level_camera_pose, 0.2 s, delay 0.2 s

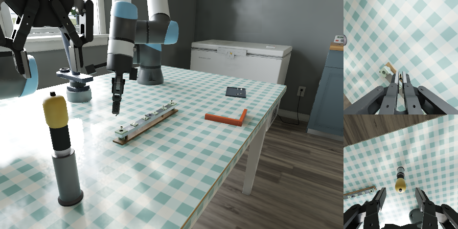R -176 66 345, 0 100 1, -75 0 -67, 63. L -162 255 661, -8 95 -29, -23 26 94, 6. Camera 342, 1 39 92, 100 -3 0
R456516336500600501425500433063 L460564415492595471477526594006

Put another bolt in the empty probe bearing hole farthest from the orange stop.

L465562416527593474523519595000
